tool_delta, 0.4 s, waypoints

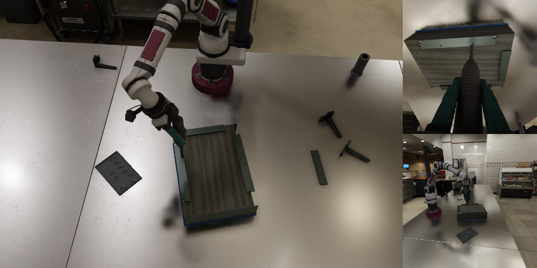R -60 886 563, 41 91 -2, 1 2 100, 32. Camera 1108, 0 84 54, 100 0 0

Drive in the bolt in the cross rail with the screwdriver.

R501502504498499501468
